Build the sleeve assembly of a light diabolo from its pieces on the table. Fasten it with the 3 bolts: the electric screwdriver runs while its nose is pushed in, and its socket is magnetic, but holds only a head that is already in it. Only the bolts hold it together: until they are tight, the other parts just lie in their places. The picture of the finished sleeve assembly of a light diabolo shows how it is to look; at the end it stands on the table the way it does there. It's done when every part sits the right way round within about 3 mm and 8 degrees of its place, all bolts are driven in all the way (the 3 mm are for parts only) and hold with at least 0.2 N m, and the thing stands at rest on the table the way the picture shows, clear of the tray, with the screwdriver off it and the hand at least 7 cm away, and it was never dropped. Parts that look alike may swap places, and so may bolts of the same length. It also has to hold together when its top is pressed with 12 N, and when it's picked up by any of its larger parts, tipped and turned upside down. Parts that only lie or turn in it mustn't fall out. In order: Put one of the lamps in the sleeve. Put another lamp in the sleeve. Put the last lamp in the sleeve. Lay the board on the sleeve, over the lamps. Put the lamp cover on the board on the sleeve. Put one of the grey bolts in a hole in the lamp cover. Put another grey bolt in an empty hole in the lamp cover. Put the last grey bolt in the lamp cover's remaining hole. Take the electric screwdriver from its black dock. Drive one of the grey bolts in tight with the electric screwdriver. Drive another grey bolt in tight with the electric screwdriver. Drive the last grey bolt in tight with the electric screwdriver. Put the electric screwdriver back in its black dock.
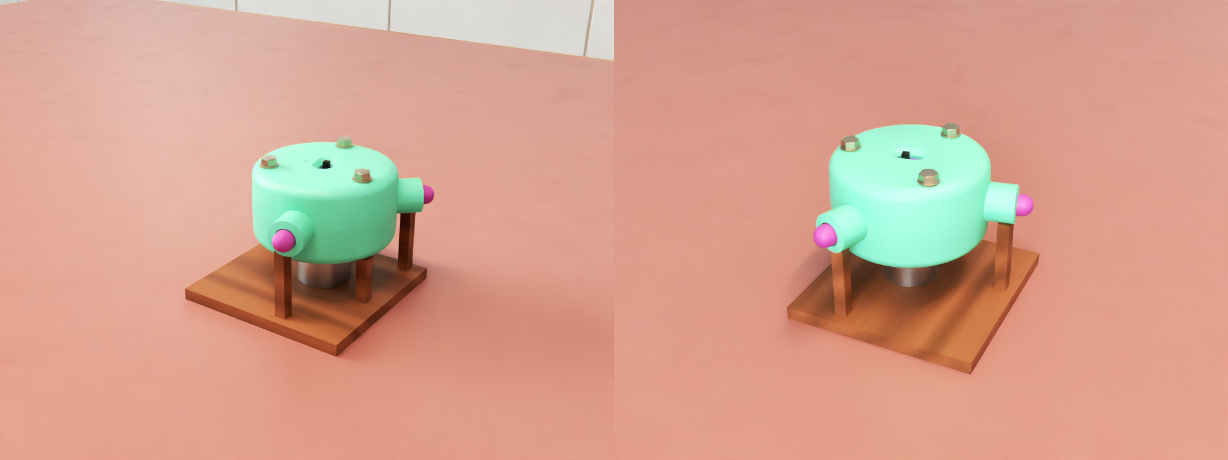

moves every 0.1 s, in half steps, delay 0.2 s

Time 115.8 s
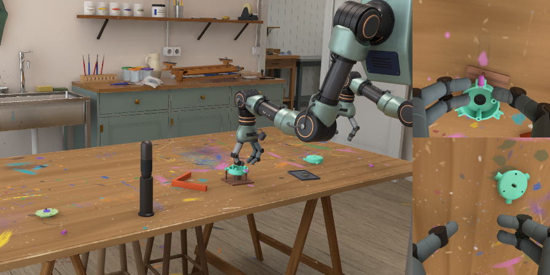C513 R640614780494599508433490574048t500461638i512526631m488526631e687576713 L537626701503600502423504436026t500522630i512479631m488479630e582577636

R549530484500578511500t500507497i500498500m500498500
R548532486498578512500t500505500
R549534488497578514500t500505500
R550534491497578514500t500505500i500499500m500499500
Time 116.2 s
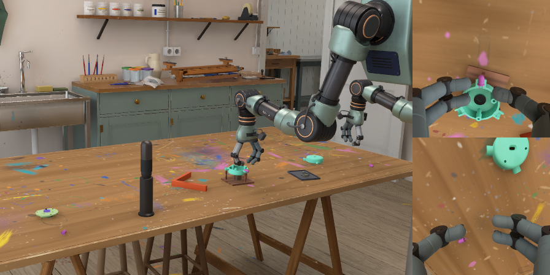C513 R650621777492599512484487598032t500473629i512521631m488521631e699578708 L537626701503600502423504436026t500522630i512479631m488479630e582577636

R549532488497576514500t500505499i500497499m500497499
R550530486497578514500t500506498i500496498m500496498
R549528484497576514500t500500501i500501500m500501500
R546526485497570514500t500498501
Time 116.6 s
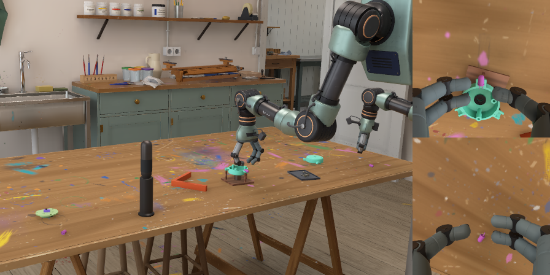C513 R660629775490598514539491591024t500478629i512520630m488520630e713578705 L537626701503600502423504436026t500522630i512479631m488479630e582577636

R539524487497562514500t500498501
R527516491497546509500t500499500
R517510494498528506500
R508504496499514502500
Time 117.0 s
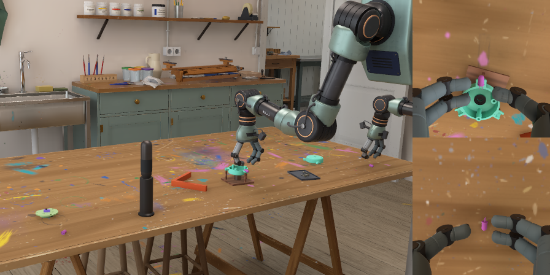C513 R668634772488598518578498563025t500478630i512521630m488521630e725575701 L537626701503600502423504436026t500522630i512479631m488479630e582577636

R503500497
hold
hold
hold
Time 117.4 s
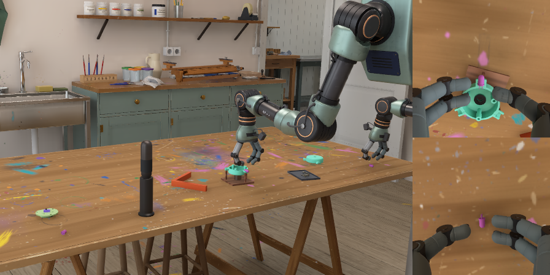C513 R670635772488598518583500555026t500478629i512521630m488521630e727575700 L537626701503600502423504436026t500522630i512479631m488479630e582577636

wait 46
R501504498
R499510497
R496518494
R494524493
R498524495502498501500
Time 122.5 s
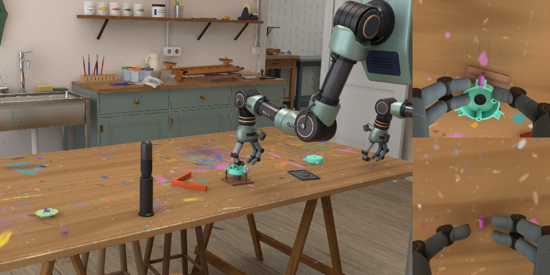C513 R669637772488598518583500556026t500478629i512521630m488521630e726575700 L537626701503600502423504436026t500522630i512479631m488479630e582577636

R499520496
R499514496
R499508497
hold
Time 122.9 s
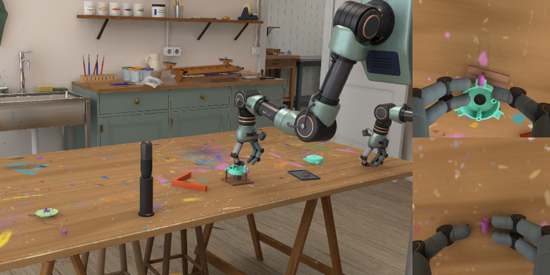C513 R669642771488598518583499556026t500478629i512521630m488521630e724576698 L537626701503600502423504436026t500522630i512479631m488479630e582577636

hold
Rt500501500
Rt500503499i500498499m500499500
Rt500505498i500497499m500497499
Rt500505498i500496499m500496499
Ri500497499
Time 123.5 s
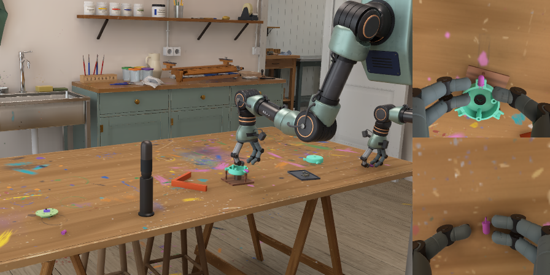C513 R669642771488598518583499556025t500479629i512521630m488521630e723576698 L537626701503600502423504436026t500522630i512479631m488479630e582577636

Rt500503499i500497499
Rt500501500i500499500m500499500
Rt500502500i500498500m500498500
Rt500502500i500498500m500498500
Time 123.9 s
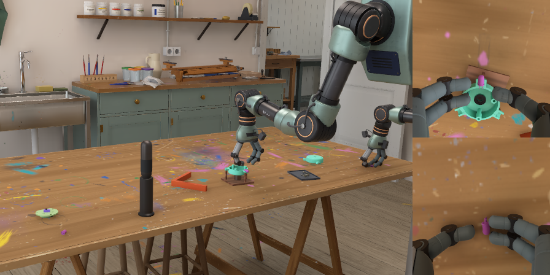C513 R669643771488598518583500556016t500484627i512517629m488517629e723576698 L537626701503600502423504436026t500522630i512479631m488479630e582577636

Rt500502500i500497500m500497500
Ri500499500m500499500
Rt500502500i500498500m500498500
Rt500502500i500498500m500498500
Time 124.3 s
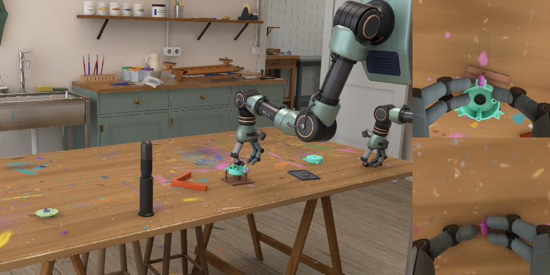C513 R669643771488598518583500556012t500486627i512515629m488515629e723576698 L537626701503600502423504436026t500522630i512479631m488479630e582577636

Rt500502500m500497500
Rt500502500i500498500
Rt500497502i500501502m500501502
Rt500502502i500497502m500497502
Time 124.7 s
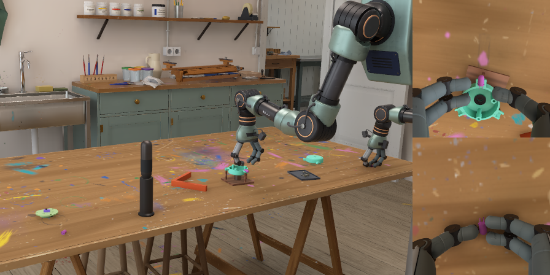C513 R669643771488598518583499556008t500488628i512513629m488513629e723576698 L537626701503600502423504436026t500522630i512479631m488479630e582577636

Rt500503501i500496501
Ri500495500m500496501
Rt500499500i500495500m500495500
Rt500501499i500499499m500499499
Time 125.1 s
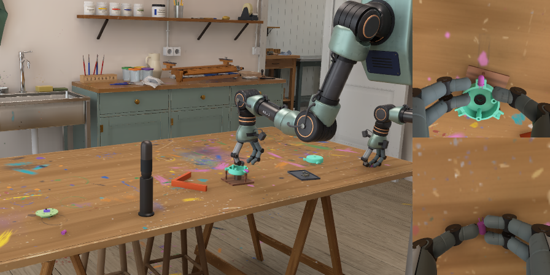C513 R669642771488598519583499556004t500489629i512511631m488511630e724576698 L537626701503600502423504436026t500522630i512479631m488479630e582577636

Rt500504497i500498498m500499498
Rt500506496i500498498m500498498
hold
Rt500505497
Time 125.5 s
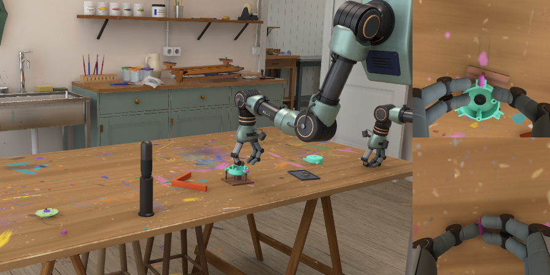C513 R669642771488598518583499556003t500489629i512509631m488509630e724576698 L537626701503600502423504436026t500522630i512479631m488479630e582577636

hold
hold
hold
Ri500496498
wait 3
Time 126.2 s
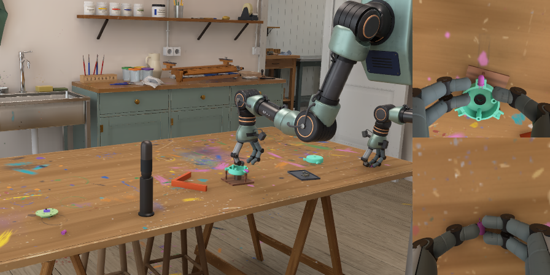C513 R669643771488598518583499556003t500489629i512509631m488510630e723576698 L537626701503600502423504436026t500522630i512479631m488479630e582577636

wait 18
R500496500
R500492500500498500500
R493484502501492498500
R483476505499478496500
R471472509496460492500
R459474513496442488500
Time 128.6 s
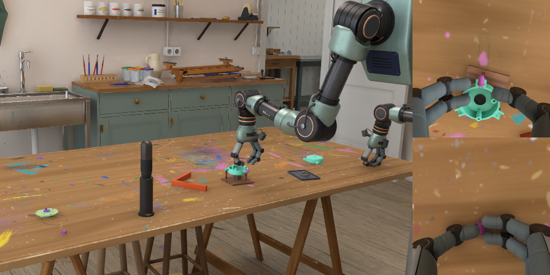C513 R668641771488598518581499558003t500489629i512509631m488510630e723576698 L537626701503600502423504436026t500522630i512479631m488479630e582577636

R450476514495430485500
R446478514494422487500
R447478517493420489500
R449478517493418489500
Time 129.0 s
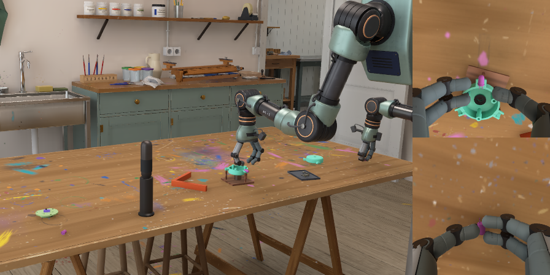C513 R661636774490599511554496584003t500489629i512509631m488510630e713578703 L537626701503600502423503436026t500522630i512479631m488479630e582577636

R451478518493418491500
R449478517489418494500
R447478517489418496500
R445478516490418498500
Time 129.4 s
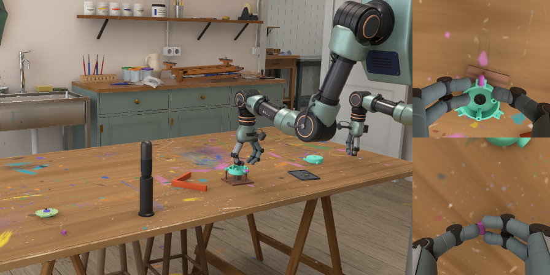C513 R650632778494600501498499600003t500489629i512509631m488510630e698578712 L537626701503600502423504436026t500522630i512479631m488479630e582577636

R446480514489418500500
R446480514489418502500
R448482515488420504500
R454484515490428505500
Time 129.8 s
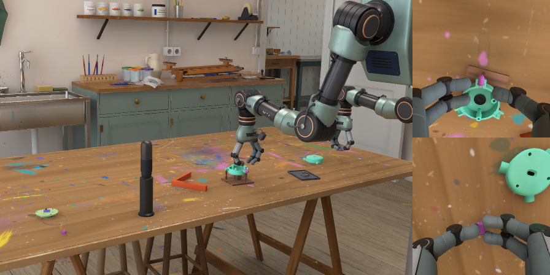C513 R639628781498600491443507582003t500489629i512509631m488510630e684573720 L537626701503600502423504436026t500522630i512479631m488479630e582577636

R461484513490440505500
R475488510492460504500
R486490508497476503500
R495494502499488502500
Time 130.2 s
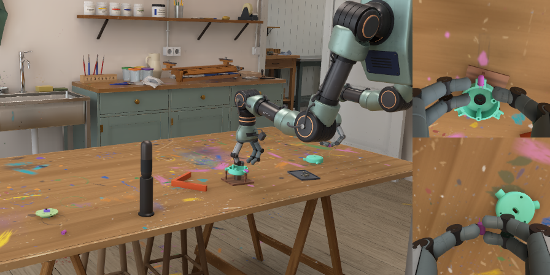C513 R629625784503598482410510542003t500490629i512509631m488510630e672565729 L537626701503600502423504436026t500522630i512479631m488479630e582577636

hold
hold
hold
hold
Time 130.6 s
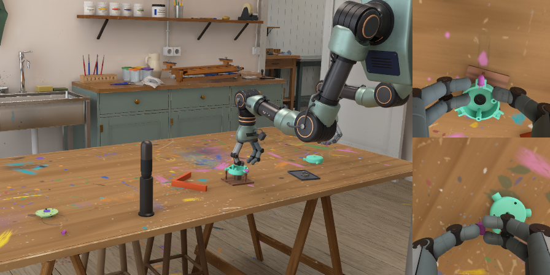C513 R627624786504598481406510531003t500490629i512509631m488510630e670562731 L537626701503600502423504436026t500522630i512479631m488479630e582577636

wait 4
L500494500502496501500
Rm500496498 L499488502504486501500
L501478504506472502500
L500468506509454503500
L498462510513440505500
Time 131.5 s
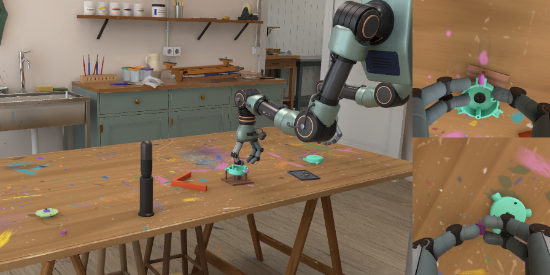C513 R627624786504598481406510531003t500489629i512509631m488510630e670563731 L537625702502600504426504433026t500522630i512479631m488479630e582577636

L495456513516430504500
L494454515518426502500
L494456515519426501500
L494456515522426499500
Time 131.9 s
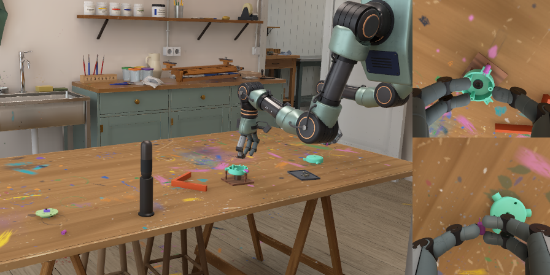C513 R627624786504598481406510531003t500489629i512509631m488510630e670563731 L536617704496599512458509410026t500522630i512479631m488479630e583577634

L496454516523426496500
L496454516525426494500
L496452518526426493500
L496454516527428491500
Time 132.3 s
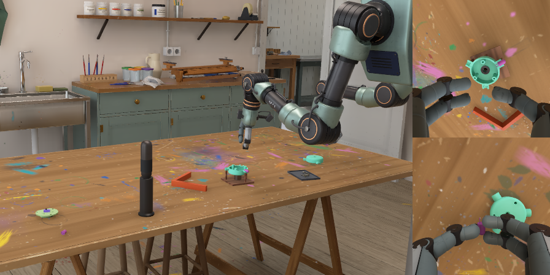C513 R627624786504598481406510531003t500489629i512509631m488510630e670563731 L534608708488597522509523403026t500522630i512479631m488479630e585578633

L494452515530428488500
L494454515533430486500
L494454515533432486500
L496454516534432483500
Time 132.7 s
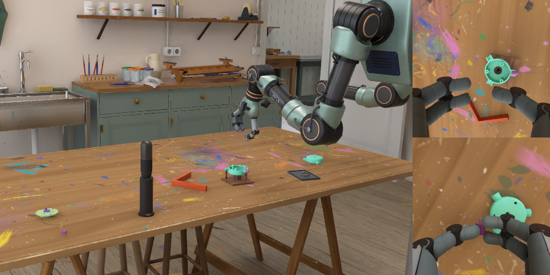C513 R627624786504598481406510531003t500489629i512509631m488510630e670563731 L533599712480592533557538427026t500522630i512479631m488479630e586578633

L498454516535434481500
L496452516537434480500
L494452515538436478500
L494452515539438476500
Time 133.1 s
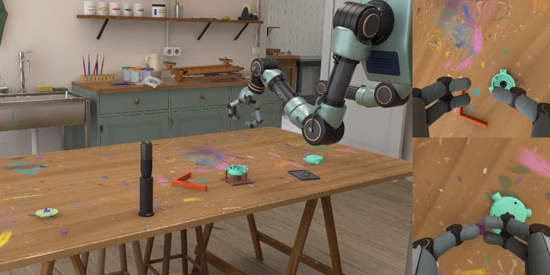C513 R627624786504598481406510531003t500489629i512509631m488510630e670563731 L532589716472586543587541473026t500522630i512479631m488479630e588578634

L496452516541440475500
L495454513541444475500
L494458511539448476500
L493464508531458479500
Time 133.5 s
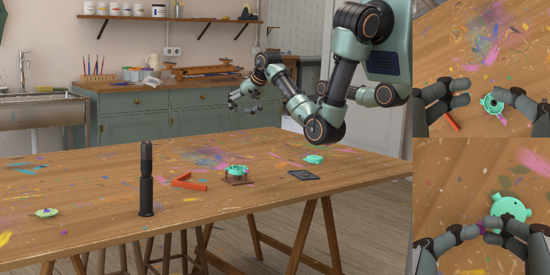C513 R627624786504598481406510531003t500489629i512509631m488510630e670563731 L530579719465578551594525525026t500522630i512479631m488479630e589578636

L496476505523472485500
L499488502514484492500
L501494498
hold
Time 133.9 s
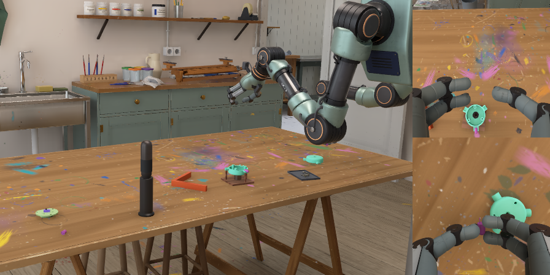C513 R627624786504598481406510531003t500489629i512509631m488510630e670563731 L529572722460572557583502555026t500522630i512479631m488479630e590578637

L501498498
hold
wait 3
B500502500
B500508500
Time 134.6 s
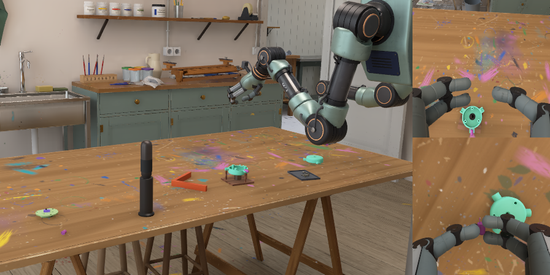C513 R627624786504598481406510531003t500489629i512509631m488510630e670563731 L529572722459571558582500558026t500522630i512479631m488479630e590578637

B500517500
B500527500
B501536500
B501544500
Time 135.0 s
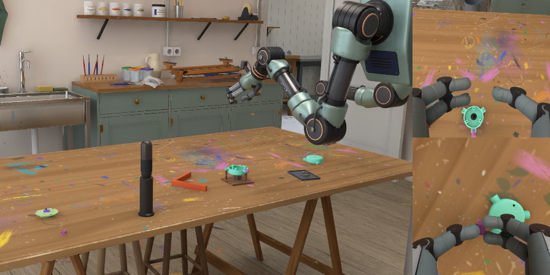C513 R625625784503598480406509531003t500489629i512509631m488510630e667563729 L527571721459571557582501558026t500522630i512479631m488479630e588578635

B500551500
B500558500
B501564499
B501568499
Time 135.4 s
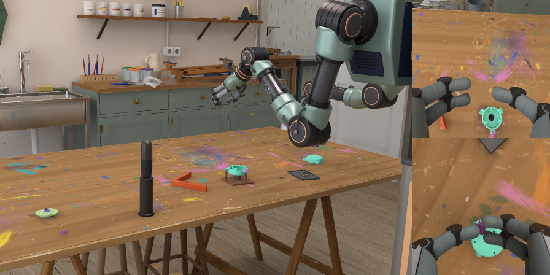C513 R610624774504598481406510531003t500489629i512509631m488510630e653563719 L512572710459571558582500558026t500522630i512479631m488479630e573578625

B501570500
B500572500
B501572500
B501572500
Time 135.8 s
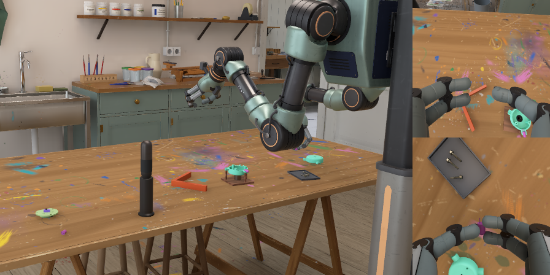C513 R587624758504598481406510532003t500489629i512509631m488510630e630563703 L489572694459571558582500558026t500522630i512479631m488479630e551578609

B501571500
B500567500
Rt500505498 B500562500
B500556500
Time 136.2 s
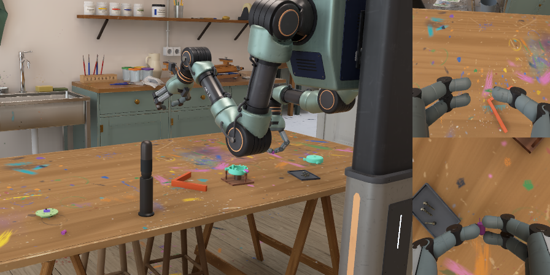C513 R563624741504598481406510532003t500489629i512509631m488510630e606563686 L464572677459571558582500557026t500522630i512479631m488479630e526578592

B501551500
B501543500
Rt500505497 B501535500
B500527500
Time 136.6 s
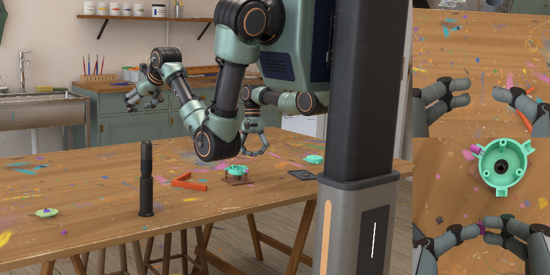C513 R543624726504598481406510532003t500490630i512509631m488510630e586563672 L445572663459571558582500557026t500522630i512479631m488479630e506578578

B500517500
hold
hold
hold
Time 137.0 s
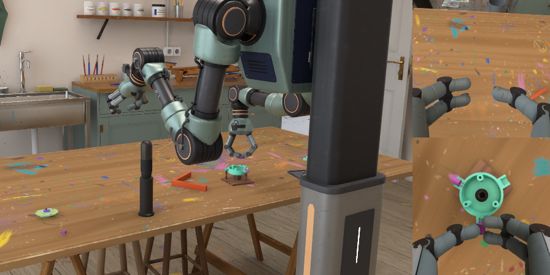C513 R533624720504598481406510532003t500490630i512509631m488510630e576563665 L434572656460571558582500557026t500522630i512479631m488479630e497578571

Ri500497498
hold
hold
hold
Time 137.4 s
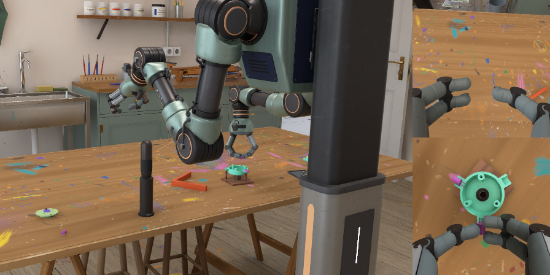C513 R534624720504598481406510532003t500490630i512509631m488510630e576563665 L435572657459571558582500557026t500522630i512479631m488479630e497578571

hold
hold
hold
hold
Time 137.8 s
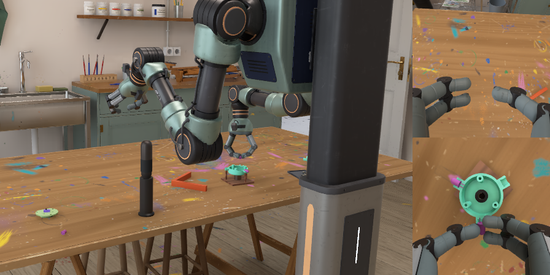C513 R533624720504598481406510532003t500490630i512509631m488510630e576563665 L435572656459571558582500558026t500522630i512479631m488479630e496578571

hold
hold
hold
R503498499
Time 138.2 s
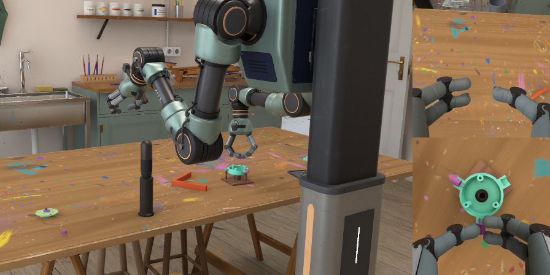C513 R533624720504598481406510532003t500490630i512509631m488510630e576563665 L435572656459571558582500558026t500522630i512479631m488479630e496578571

R504500499
R504504501i500497499
R506510502
R508512503
R508514503
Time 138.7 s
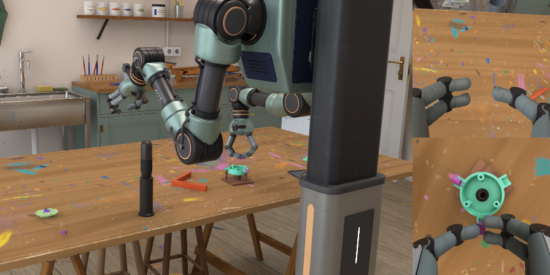C513 R533625720504598481406510532003t500490630i512510631m488510630e576562665 L435572656459571558582500558026t500522630i512479631m488479630e496578571

R506512502
R503508499
R501506498
hold
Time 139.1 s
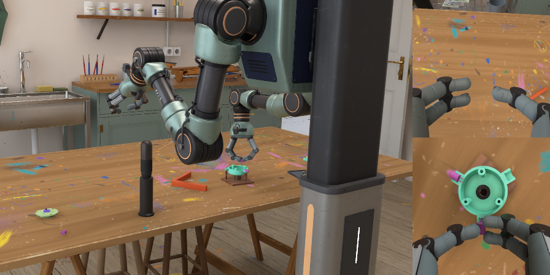C513 R535628721504598481406510532003t500490630i512510631m488510630e577562666 L435572656459571558582500558026t500522630i512479631m488479630e496578571

hold
Rt500505496
hold
hold
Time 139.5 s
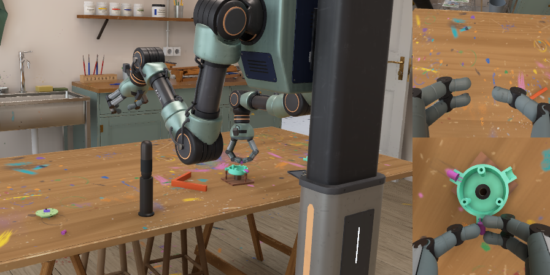C513 R534629721504598481406510532003t500490630i512510631m488510630e577562666 L435572656459571558582500558026t500522630i512479631m488479630e496578571

Ri500496498
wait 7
Rt500504497
hold
hold
hold
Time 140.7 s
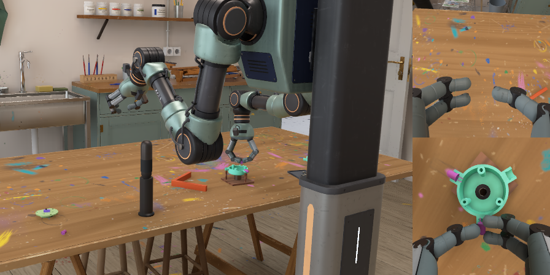C513 R534629721504598481406510532003t500490629i512510631m488510630e577562666 L435572656459571558582500558026t500522630i512479631m488479630e496578571

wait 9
R501498498501500503500
R503498497500498506500
R503500497
R501504496
R499506497
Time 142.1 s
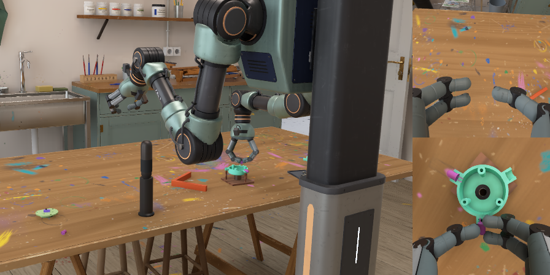C513 R535629721501598481405507531003t500490629i512510631m488510630e578563666 L435572656459571558582500558026t500522630i512479631m488479630e496578571

R500506500
R499502497
hold
R500498494
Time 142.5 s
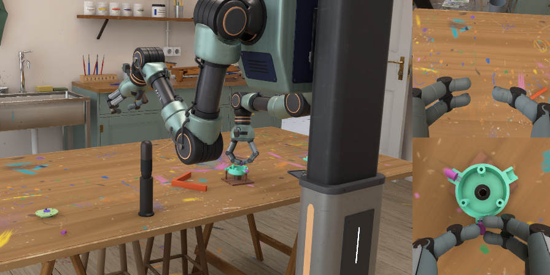C513 R534631721501598480405507531003t500490629i512510631m488510630e578562666 L435572656459571558582500558026t500522630i512479631m488479630e496578571

R499498496
R499500496
hold
R501500496
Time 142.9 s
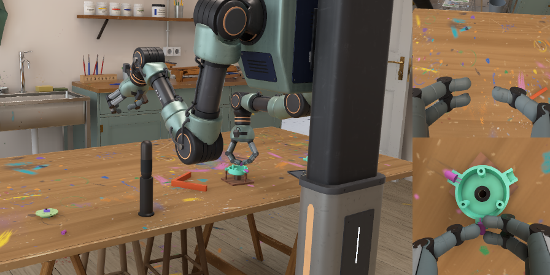C513 R534631720501598481405507531003t500490629i512510631m488510630e577563666 L435572656459571558582500558026t500522630i512479631m488479630e496578571

R501500496
R501500498
Rt500504498i500497498m500497498
Rt500501499i500499499m500499499
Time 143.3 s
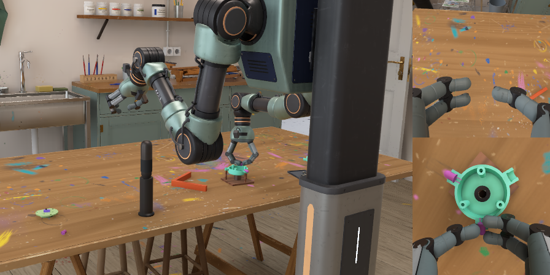C513 R534631720501598481405507531003t500490629i512510631m488510630e577563665 L435572656459571558582500558026t500522630i512479631m488479630e496578571

Rt500499500i500501500m500501500
R501498496t500498500i500502500m500502500
Rt500499500i500501500m500501500
Rt500498500i500502500m500502500
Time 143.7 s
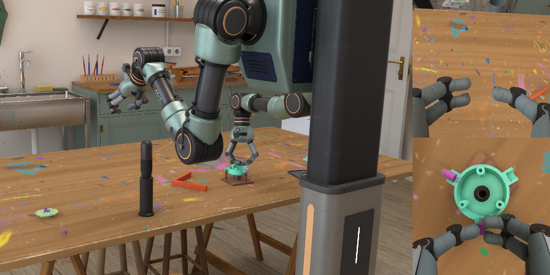C513 R534631720501598481405507531004t500489629i512510631m488510630e577563666 L435572656459571558582500558026t500522630i512479631m488479630e496578571

Rt500497500i500502500
hold
Rt500497500i500503500m500503500
R503496499i500503500
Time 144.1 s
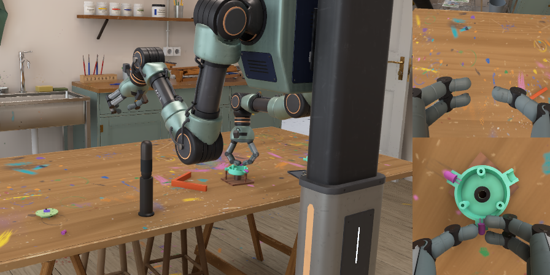C513 R534631720501598480405507531008t500487629i512512631m488512630e577563665 L435572656459571558582500558026t500522630i512479631m488479630e496578571

R503494499t500497500i500504500m500503500
R501488496t500494500i500506500m500506500
R501482496t500497501i500503500m500503500
R501480496t500495501i500504500m500505500
R501480498
